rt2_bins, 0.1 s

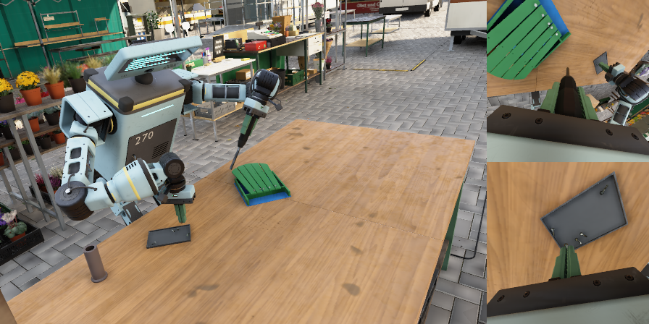R 448 -212 809, 0 1 -100, -88 -48 0, 2. L 501 134 1021, -22 -47 -85, 5 -88 47, 33. Base. Camera 1285 -902 1484, -56 72 -41, 81 58 -9

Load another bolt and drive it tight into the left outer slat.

0 128 132 134 131 127 138 255 128 128 128 128 128 128 255 128 128 128
